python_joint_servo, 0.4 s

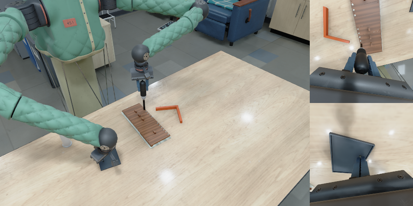R joints 91 37 -125 92 -76 73 34, 723 -245 778, -36 -10 -93, 26 -97 0, 2. L joints 82 46 -97 128 -103 83 53, 577 115 933, 0 0 -100, -50 -86 0, 32. Torso joints 723. Base. Camera 1422 -450 1693, -61 46 -65, 62 78 -2
right.servo_j([1.592, 0.641, -2.182, 1.608, -1.332, 1.267, 0.596])
right.gripper.move(0.002)
left.servo_j([1.427, 0.795, -1.690, 2.228, -1.800, 1.455, 0.926])
left.gripper.move(0.032)
torso.move(0.723)
base.move(0.000, 0.000, 0.000)

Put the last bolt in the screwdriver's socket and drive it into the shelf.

right.servo_j([1.617, 0.672, -2.149, 1.685, -1.340, 1.249, 0.544])
right.gripper.move(0.000)
left.servo_j([1.430, 0.784, -1.678, 2.186, -1.733, 1.469, 0.888])
left.gripper.move(0.000)
